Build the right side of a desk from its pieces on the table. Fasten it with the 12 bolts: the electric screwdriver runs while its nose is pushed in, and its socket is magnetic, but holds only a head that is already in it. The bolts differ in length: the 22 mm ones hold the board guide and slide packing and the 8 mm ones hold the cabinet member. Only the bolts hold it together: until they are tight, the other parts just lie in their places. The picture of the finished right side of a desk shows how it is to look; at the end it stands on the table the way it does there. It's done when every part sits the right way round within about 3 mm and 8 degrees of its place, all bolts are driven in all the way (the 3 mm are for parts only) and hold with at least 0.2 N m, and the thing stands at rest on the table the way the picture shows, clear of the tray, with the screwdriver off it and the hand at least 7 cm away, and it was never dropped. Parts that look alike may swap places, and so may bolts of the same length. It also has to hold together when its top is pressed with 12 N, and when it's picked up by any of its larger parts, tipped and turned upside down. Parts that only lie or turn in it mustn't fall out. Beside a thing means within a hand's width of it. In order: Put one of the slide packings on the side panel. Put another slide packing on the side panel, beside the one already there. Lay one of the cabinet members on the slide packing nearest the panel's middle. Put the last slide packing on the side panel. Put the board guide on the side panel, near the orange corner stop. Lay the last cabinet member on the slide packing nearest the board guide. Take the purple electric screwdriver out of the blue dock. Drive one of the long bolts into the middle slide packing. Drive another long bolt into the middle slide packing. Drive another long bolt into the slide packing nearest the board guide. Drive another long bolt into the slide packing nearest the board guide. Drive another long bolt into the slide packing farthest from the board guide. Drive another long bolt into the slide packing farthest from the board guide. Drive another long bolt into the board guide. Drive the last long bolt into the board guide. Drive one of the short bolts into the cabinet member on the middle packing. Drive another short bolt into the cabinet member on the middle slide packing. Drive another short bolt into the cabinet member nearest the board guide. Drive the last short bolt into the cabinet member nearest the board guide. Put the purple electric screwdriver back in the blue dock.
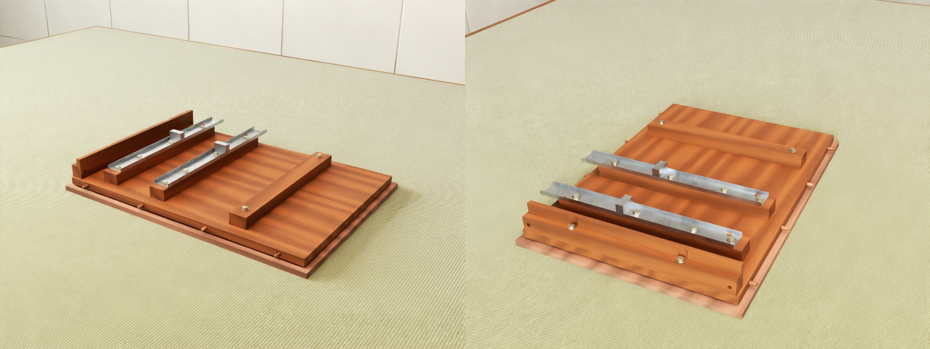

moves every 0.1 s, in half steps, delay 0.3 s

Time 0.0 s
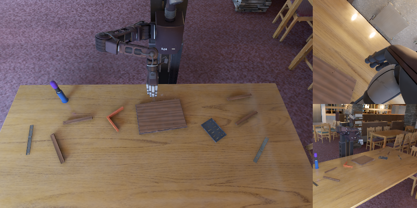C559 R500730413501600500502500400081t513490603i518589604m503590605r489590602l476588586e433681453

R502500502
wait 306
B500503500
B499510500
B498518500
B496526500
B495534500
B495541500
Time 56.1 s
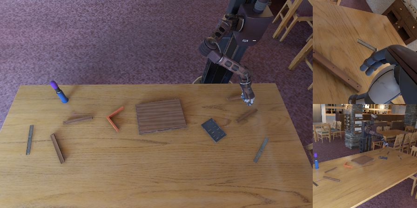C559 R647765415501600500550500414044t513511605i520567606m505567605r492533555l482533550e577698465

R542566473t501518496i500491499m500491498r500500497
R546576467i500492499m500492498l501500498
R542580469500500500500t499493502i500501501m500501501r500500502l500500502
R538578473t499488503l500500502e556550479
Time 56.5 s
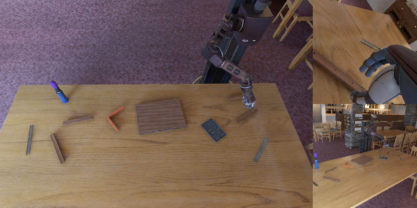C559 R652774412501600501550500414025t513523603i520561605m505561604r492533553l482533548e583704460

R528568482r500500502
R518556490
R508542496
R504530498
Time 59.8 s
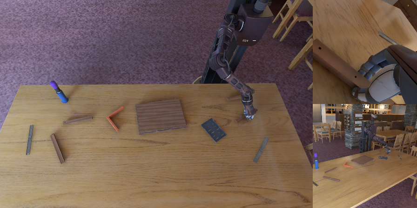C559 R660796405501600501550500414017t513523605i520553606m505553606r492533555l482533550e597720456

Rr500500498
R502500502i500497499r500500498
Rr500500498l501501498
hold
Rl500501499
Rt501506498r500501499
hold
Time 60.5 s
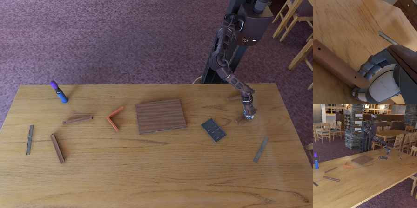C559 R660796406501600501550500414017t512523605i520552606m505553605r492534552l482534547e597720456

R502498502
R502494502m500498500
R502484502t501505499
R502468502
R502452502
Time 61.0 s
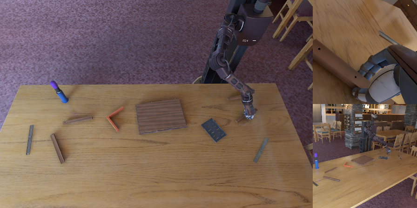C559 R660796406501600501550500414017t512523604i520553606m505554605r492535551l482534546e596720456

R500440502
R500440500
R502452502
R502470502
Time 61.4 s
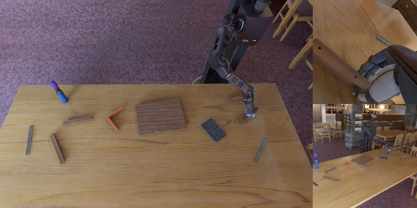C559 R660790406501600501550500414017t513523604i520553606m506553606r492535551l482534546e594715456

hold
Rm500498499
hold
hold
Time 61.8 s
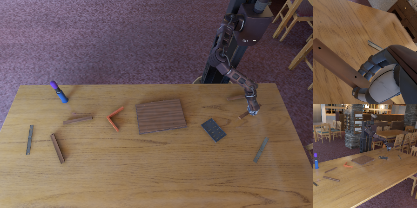C559 R660782406501600501550500414017t513523604i520553606m506553606r492535551l482534546e593711456

hold
B500499500
B500495500
B501490500
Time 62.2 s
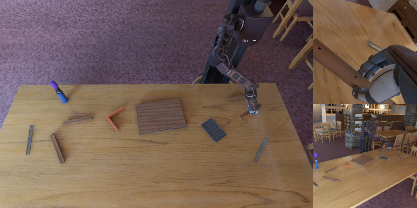C559 R660782406501600501550500414017t513523604i520552606m506553605r492535551l482534546e593711456

B502483500
B503476500
B503470500
B503464500
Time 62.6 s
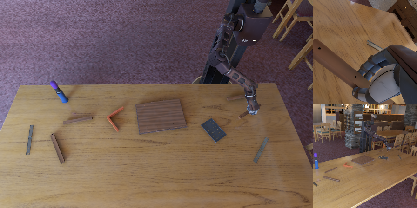C559 R657782405501600501550500414017t513523604i520552606m506553605r492535551l482534546e589711455

B504460500
B505454500
B505449500
B505445500
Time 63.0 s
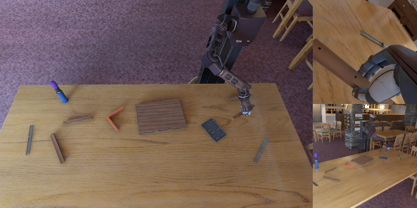C559 R644782404501600501550500414017t513523604i520552606m506553605r492535551l482534546e574711454

B506441499
B506439499
B506435500
B506433500
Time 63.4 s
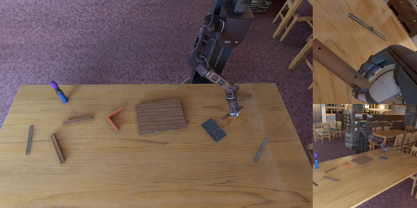C559 R622782401501600501550500414017t513523604i520552606m506553605r492535551l482534546e552711451

B507432500
B507431500
B507430500
B507430500
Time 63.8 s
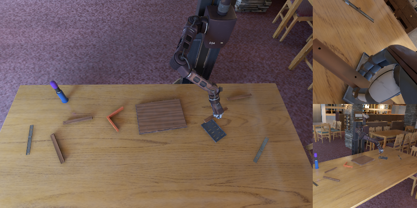C559 R594782398501600501550500413017t513523604i520552606m506553605r492535551l482534546e523711448

B507433499
B506433499
B506436500
B506438500
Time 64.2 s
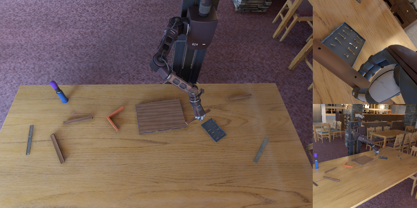C559 R564782394501600501550500413017t513523604i520552606m506553605r492535551l482534546e494711445

B506441500
B505445500
B505450500
B505454500
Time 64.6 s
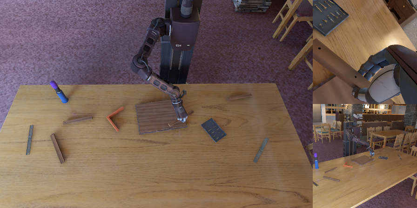C559 R537782391501600501550500413017t513523604i520552606m506553605r492535551l482534546e468711442

B504459500
B503464500
Rt502505499 B503471500
B503477500
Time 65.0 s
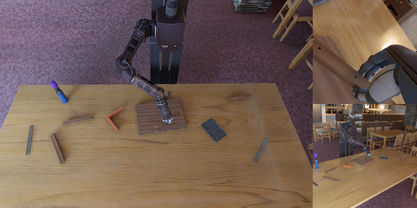C559 R517782389501600501550500413017t513523604i520552606m506553605r492535551l482534546e448711439

Rt501505499 B502483500
B501489500
hold
hold
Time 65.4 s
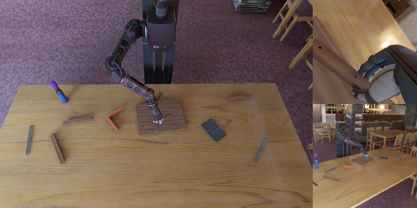C559 R505782388501600501550500413017t514523604i520553606m506553605r492535551l482534546e438711438

hold
hold
hold
Rt500505499
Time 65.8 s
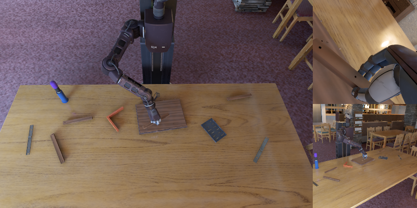C559 R503782388501600501550500413017t513523604i520553606m506553605r492535551l482534546e437711438

hold
hold
hold
hold
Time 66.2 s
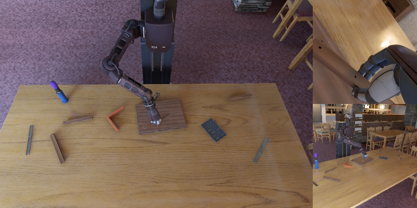C559 R503782387501600501550500413017t513523604i520552606m506553605r492535551l482534546e436711438

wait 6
R500498504500496500500
R496498506500490500500
R490498508500482500500
R486498512500476500500
R484498514500468500500
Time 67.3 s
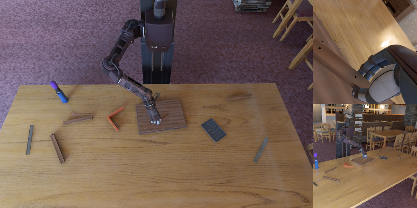C559 R503782388501600501551500414017t513523604i520552606m506553605r492535551l482534546e436711438

R480500518500462500500
R478500518500460500500
R478500518500462500500
R480498516500460500500
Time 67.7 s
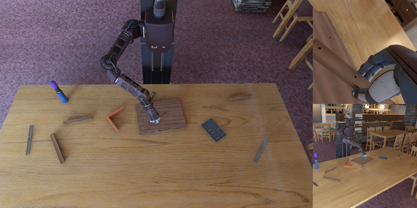C559 R500782390500600501566500425017t513523604i520552606m506553605r492535551l482534546e432707440

R480498518500460500500
R478498518500460500500
R478498520500460500500
R478498518500458500500
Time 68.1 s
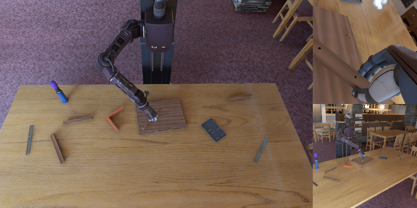C559 R495782393500600501584500445017t513523604i520552606m506553605r492535551l482534546e429705441

R478498518500458500500
R480500518500460500500
R480500518500460500500
R478500518500460500500e496510504
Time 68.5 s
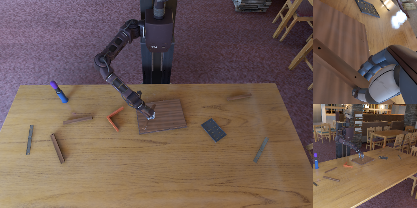C559 R491781397500600501595500469017t513523604i520552606m506553605r492535551l482534546e424712445

R478500518500460500500
R482500514498466502500
R486502512500472502500
R492502510500480502500
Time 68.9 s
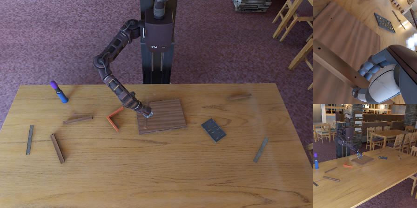C559 R486782400500600501600500496017t513523604i520552606m506553605r492535551l482534546e423715446

R494502506500488500500
R498500504
hold
hold
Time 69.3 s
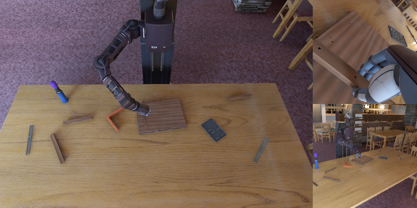C559 R483782402499600500599501513017t513523604i520552606m506553605r492535551l482534546e423716446

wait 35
R504502502
R504506502500498500500
R506512502
R508518500500498500500
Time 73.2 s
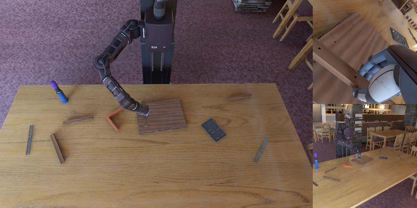C559 R483782402499600500599500514017t513523604i520552606m506553605r492535551l482534546e423716446

R510524500500498498500
R510530500
R508526500
R506520502500498500500
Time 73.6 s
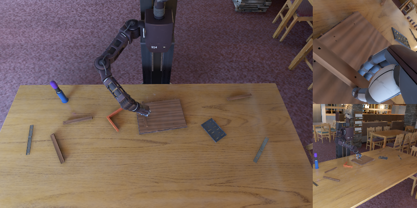C559 R484785402500600501599500515017t513523604i520552606m506553605r492535551l482534546e425719445

R502514502
R502508502
R502504502
hold
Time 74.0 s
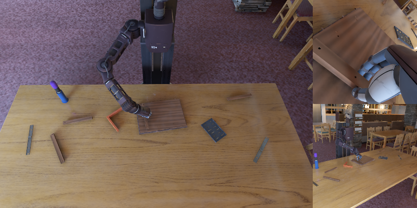C559 R485790402501600501599499517017t513523604i520552606m506553605r492535551l482534546e427722445

hold
hold
hold
hold
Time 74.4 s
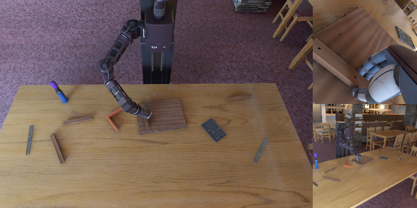C559 R485791402501600501599499517017t513523604i520552606m506553605r492535551l482534546e427722445

hold
R502500500
hold
R502502500
R500502500
R500504502
R502504502
hold
Rm499498499
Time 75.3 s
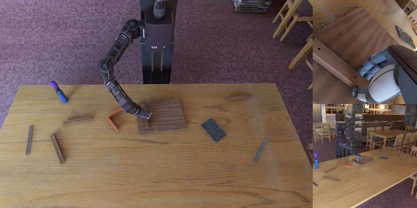C559 R485792402501600501599499517017t513523604i520552606m506553605r492535551l482534546e428723445

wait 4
Rm501500500
Rt500505499
hold
hold
hold
Ri499497499
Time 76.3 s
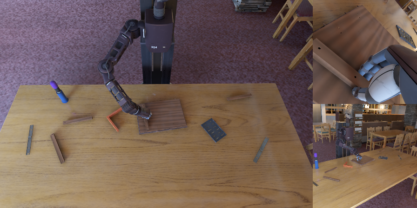C559 R485792402501600501599499517015t513524604i520551606m506552605r492535551l482534546e428723445

hold
hold
hold
hold
hold
Rt499504499
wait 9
Ri500498500
hold
Rt500502500i500499500
R500500500t500501500
R498500500t500498500i500502500m500502500
Ri500503500
Rt500499500i500503500m500502500r500500501
Rl500500501
Rt500498500i500503499m500502500
Rt500497500i500503500m500502500
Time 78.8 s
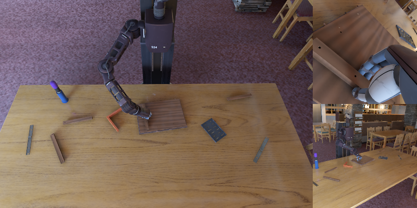C559 R485792401501600501599499517019t513523604i520554606m506555605r492535551l482534547e428723445

R500502502i500502500
hold
Rt500496501i500502500m500502500
Rt500495501
R502500502
R500496502t500495501
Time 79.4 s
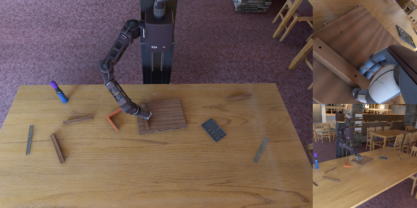C559 R485792401501600501599499517023t512522604i520557605m506557605r492535552l482534547e428723445

R500490502
R502482502
R504472502t500501499r500499502l500499501
R502466502t500502499r500499503l500499502
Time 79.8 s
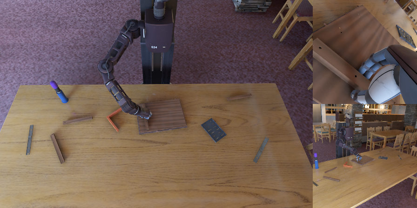C559 R485792402500600501599499517028t512518605i520559605m506558605r492535552l482534547e427723445

R502466502
R502466502t500501500
R502472502
R502478500
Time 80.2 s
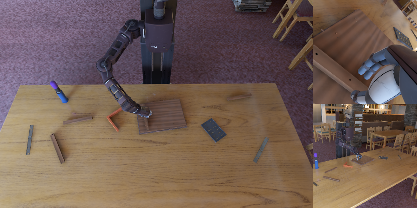C559 R485785402501600501599499517027t512519604i520559605m506558605r492534555l482533549e426720445

R502484500t500492500i500509500m499509500l500500501
R502490502
R500494502t500493500
Ri500502500
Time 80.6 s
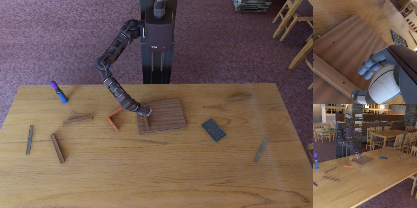C559 R485782401501600501599499517031t512518604i520561606m506561605r492534555l482533550e425718445

R502498502
Rr500500501
hold
hold
hold
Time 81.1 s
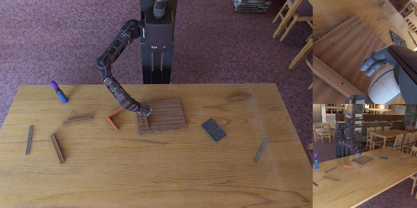C559 R485781402501600501599499517044t512511604i520568606m505567605r492534556l482533550e424717445

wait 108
R502488502e498484500
R502472502e498468500
R502452502e498452502
R500442502e498442502
R500438502e500438502
R502442500e500442502
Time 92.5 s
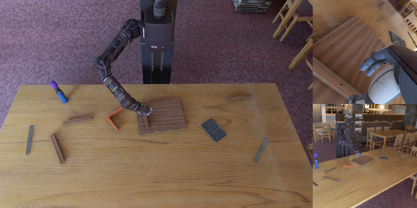C559 R485778402501600501599499517044t512511604i520568606m505567605r492534556l482533550e424712445

R502452500e502454502
R502470502
R502486502
hold
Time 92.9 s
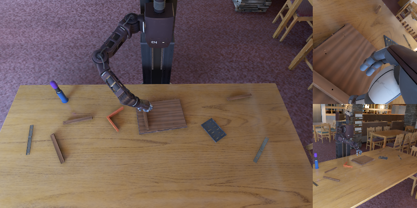C559 R485765401501600501599499517044t512511604i520568606m505567605r492534556l482533550e424701445

hold
hold
hold
hold
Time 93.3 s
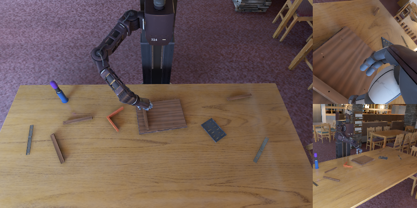C559 R485764401501600501599499517044t512511604i520568606m505567605r492534556l482533550e424700445

hold
B499504500
B498510500
B497516500
R506498504498500500500 B496522500
B494529500
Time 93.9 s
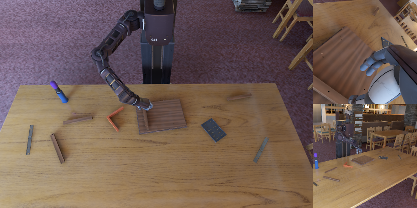C559 R486764402501600501599499517044t512511604i520568606m505567605r492534556l482533550e426700446

B492535500
R504498502 B491541500
B491546500
B490551500
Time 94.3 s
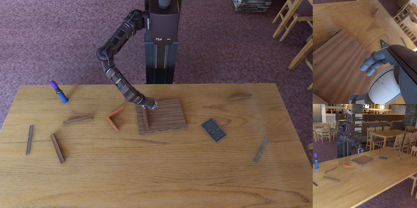C559 R496764404501600500599499517044t512511604i520568606m505567605r492534556l482533550e437700448

B489555500
B488559500
B487563500
B487567500
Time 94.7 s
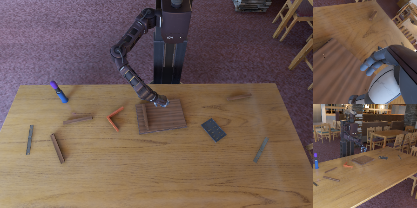C559 R516764408501600500599499517044t512511604i520568606m505567605r492534556l482533550e458700453

B486570500
B486572499
B485572499
B485573500
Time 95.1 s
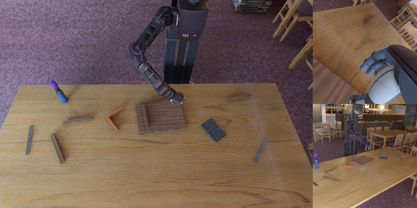C559 R543764414501600500599499517044t512511604i520568606m505567605r492534556l482533550e486700459

B485573500
B485574500
B485573500
B486571500
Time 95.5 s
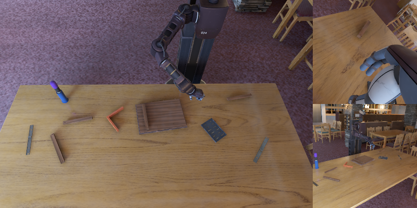C559 R574764421501600500599499517044t512511604i520568606m505567605r492534556l482533550e517700466

B486569500
B486567500
B487563500
B488559500
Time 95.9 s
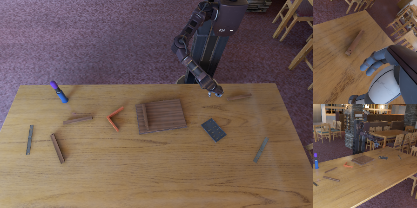C559 R604764428501600500599499517044t512511604i520568606m505567605r492534556l482533550e547700472

B489555500
B490551500
B491546500
B492540500
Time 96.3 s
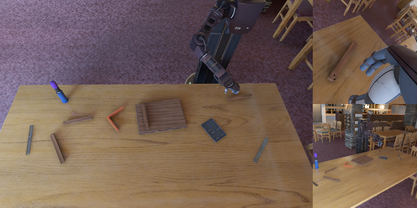C559 R631764434501600500599499517044t512511604i520568606m505567605r492534556l482533550e572700478

B493535500
B494529500
B495522500
B497516500
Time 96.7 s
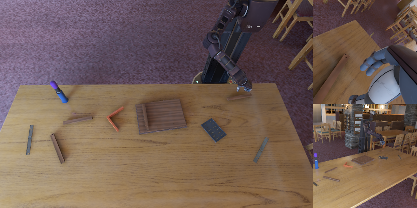C559 R649764438501600500599499517044t512511604i520568606m505567605r492534556l482533550e590700482

B498510500
hold
hold
hold
